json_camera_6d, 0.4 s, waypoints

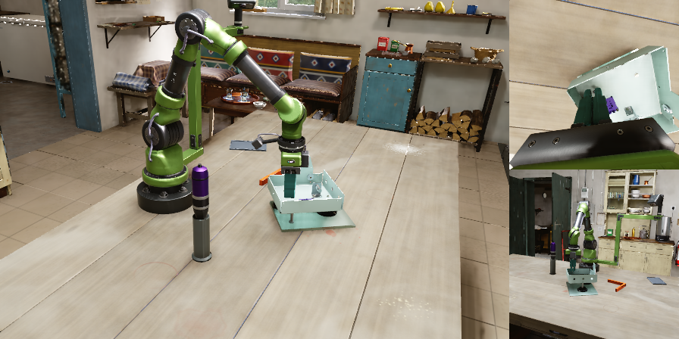R 93 60 1093, 0 92 40, 8 -40 91, 6. Camera 1361, 4 -91 -41
{"arm": {"position": [0.093, 0.060, 1.093], "rotation": [-0.997, -0.031, 0.073, 0.079, -0.402, 0.912], "gripper": 0.006}}

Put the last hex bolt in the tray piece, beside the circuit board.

{"arm": {"position": [0.093, 0.061, 1.093], "rotation": [-0.997, -0.031, 0.073, 0.080, -0.402, 0.912], "gripper": 0.000}}
